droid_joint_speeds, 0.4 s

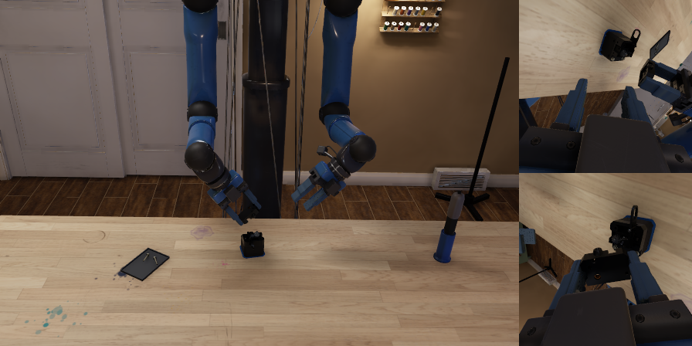R joints -3 11 88 35 -101 -16, 487 -65 124, -9 57 -82, 41 -73 -55, 57. L joints 5 1 100 44 -97 22, 458 91 145, 7 -69 -72, 29 -68 68, 48. Torso joints 738. Base. Camera 1633 -74 877, -88 3 -48, 2 100 3

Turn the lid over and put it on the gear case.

[-0.52, 0.13, 0.00, -1.00, -0.02, 0.74, 0.50, -0.08, -0.18, 0.58, -1.05, -0.14, -0.22, 0.49, 0.000, 0.000, 0.000, 0.000]
